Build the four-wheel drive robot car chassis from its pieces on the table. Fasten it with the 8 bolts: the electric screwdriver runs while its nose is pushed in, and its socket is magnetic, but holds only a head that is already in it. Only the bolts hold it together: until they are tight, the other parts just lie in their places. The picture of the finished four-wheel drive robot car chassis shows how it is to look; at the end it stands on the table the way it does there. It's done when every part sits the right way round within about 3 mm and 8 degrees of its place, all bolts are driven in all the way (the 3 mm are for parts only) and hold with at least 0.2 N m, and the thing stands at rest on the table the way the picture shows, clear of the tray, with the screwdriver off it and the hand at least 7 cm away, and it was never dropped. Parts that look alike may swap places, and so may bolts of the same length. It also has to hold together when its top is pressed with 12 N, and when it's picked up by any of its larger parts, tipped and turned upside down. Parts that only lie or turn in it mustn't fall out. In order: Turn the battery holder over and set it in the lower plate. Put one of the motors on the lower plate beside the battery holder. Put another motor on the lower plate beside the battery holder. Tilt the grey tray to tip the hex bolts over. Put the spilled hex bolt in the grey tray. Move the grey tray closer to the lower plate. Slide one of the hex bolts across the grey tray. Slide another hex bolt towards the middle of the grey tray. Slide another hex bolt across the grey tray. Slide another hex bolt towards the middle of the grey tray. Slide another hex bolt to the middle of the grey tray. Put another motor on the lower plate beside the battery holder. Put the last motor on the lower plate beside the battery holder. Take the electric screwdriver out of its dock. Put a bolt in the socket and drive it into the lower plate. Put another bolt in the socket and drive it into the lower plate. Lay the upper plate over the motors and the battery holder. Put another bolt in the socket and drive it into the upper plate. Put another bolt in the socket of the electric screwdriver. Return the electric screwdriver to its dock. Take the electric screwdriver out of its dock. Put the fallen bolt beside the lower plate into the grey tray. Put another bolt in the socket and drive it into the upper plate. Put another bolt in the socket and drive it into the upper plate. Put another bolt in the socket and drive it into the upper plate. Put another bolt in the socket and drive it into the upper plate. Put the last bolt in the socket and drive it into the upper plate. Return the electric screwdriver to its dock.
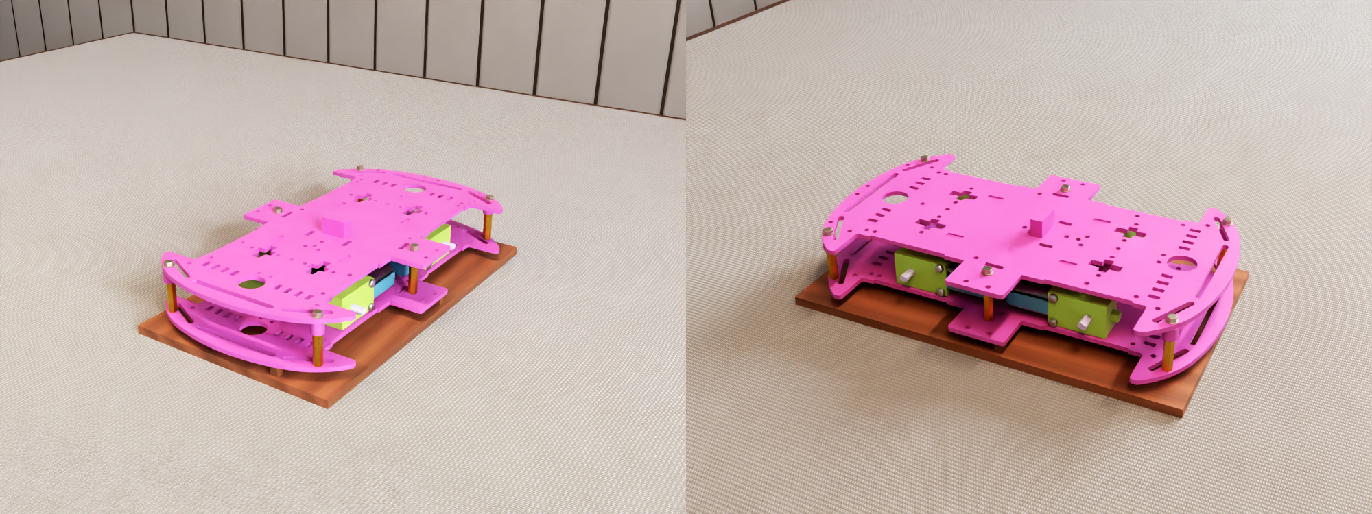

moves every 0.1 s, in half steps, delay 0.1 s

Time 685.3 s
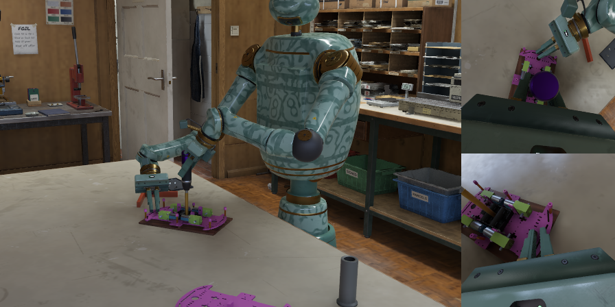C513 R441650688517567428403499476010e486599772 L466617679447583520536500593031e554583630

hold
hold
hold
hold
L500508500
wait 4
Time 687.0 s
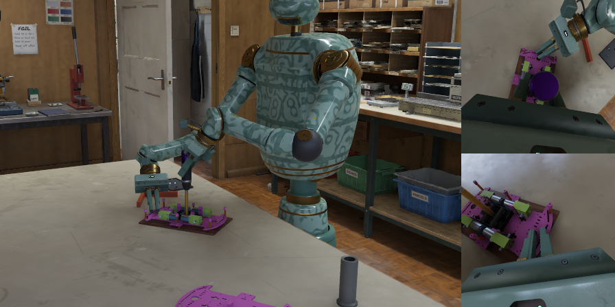C513 R441650688517567428403499476010e486599772 L466616679447583520536500593031e554583630

L500496498
L500492498
L500486498
L500478500
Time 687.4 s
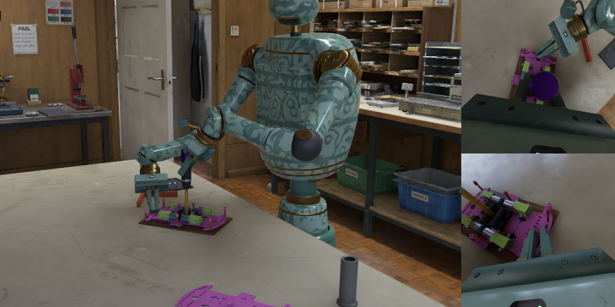C513 R441650688517567428403499476010e486599772 L466615678448583520536500593031e553582630

L502474502
L500474502
L500476500
L500480500
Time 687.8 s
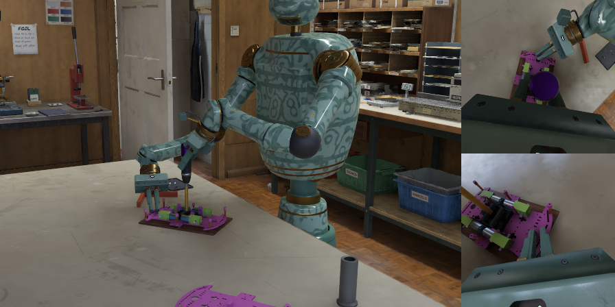C513 R441650688517567428403499476010e486599772 L466610679448583520536500593031e552580629

hold
hold
hold
hold
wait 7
